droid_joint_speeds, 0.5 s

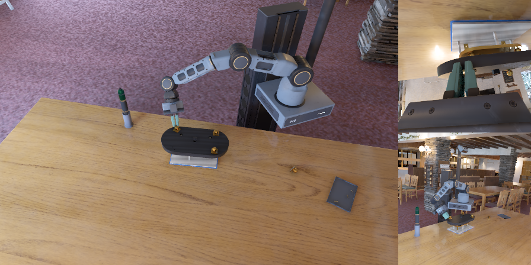R joints 104 66 52 42 73 70, 31 -611 112, 64 -8 -76, 17 99 4, 6. Torso joints 480. Base. Camera 969 -854 1088, -63 25 -73, 35 94 1

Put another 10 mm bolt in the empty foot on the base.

[0.00, 0.01, 0.00, 0.00, -0.01, -0.01, 0.78, 0.000, 0.000, 0.000, 0.000]
